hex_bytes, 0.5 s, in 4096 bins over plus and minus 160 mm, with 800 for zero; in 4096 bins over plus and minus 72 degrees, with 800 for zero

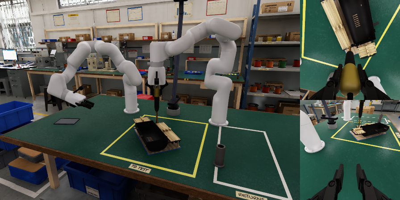R -415 395 1157, 90 42 -7, -8 0 -100, 30. L 34 282 1040, -1 100 -1, -100 -1 4, 34. Camera 530, -1 30 95, 100 2 0

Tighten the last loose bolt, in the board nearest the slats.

800800800800800800A9B800800800800800800FFF
